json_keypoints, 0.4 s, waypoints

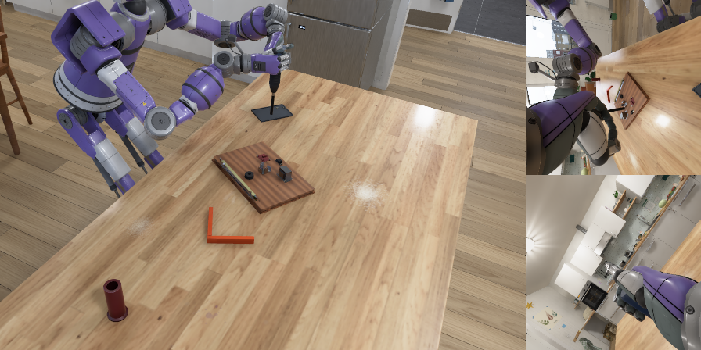R 583 166 1110, 42 91 8, 91 -42 5, 0, tips 66 95 80, 21 38 78, 5 35 75, -11 33 73. L 538 244 997, 73 -18 -66, 33 94 11, 0, tips 18 -39 106, 20 -52 108, 7 -45 63, -10 -43 56. Base. Camera 1054 -1205 1717, -28 74 -62, 91 41 8
{"right": {"points": [533.3, 57.9, 1099.9, 574.4, 170.7, 1109.0, 592.5, 162.2, 1110.0], "thumb": [65.6, 95.1, 80.0], "index": [21.1, 37.8, 77.7], "middle": [4.8, 35.2, 75.3], "ring": [-11.1, 33.3, 73.3]}, "left": {"points": [450.5, 265.8, 1076.1, 541.4, 253.1, 998.0, 534.7, 234.3, 995.9], "thumb": [17.9, -39.1, 106.0], "index": [19.5, -51.7, 107.9], "middle": [6.8, -44.8, 63.0], "ring": [-9.9, -42.6, 55.6]}, "base": [0.0, 0.0, 0.000]}

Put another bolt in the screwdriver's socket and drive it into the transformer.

{"right": {"points": [537.1, 126.8, 1103.3, 571.6, 241.9, 1111.3, 590.2, 234.5, 1112.2], "thumb": [64.2, 95.3, 80.1], "index": [21.8, 39.6, 71.4], "middle": [5.6, 38.1, 69.0], "ring": [-11.2, 34.5, 68.3]}, "left": {"points": [419.1, 275.2, 1100.8, 519.0, 245.0, 1040.7, 508.8, 228.8, 1035.1], "thumb": [18.6, -42.8, 103.8], "index": [19.4, -48.1, 105.4], "middle": [6.8, -44.9, 62.9], "ring": [-9.9, -42.7, 55.6]}, "base": [-0.1, -0.1, 0.000]}
